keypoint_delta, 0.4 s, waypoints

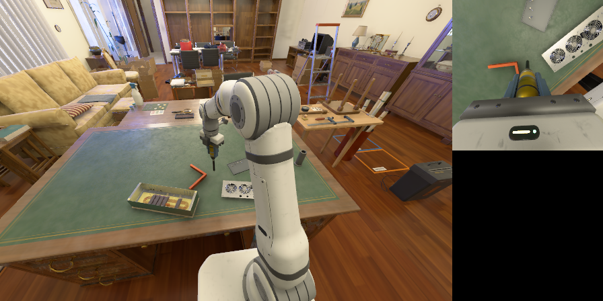R -66 506 552, 0 100 0, 78 0 -63, 32. Base. Camera 709, 0 66 75, 100 0 0

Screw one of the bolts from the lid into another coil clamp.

R347491442521499474477500526 B500500500
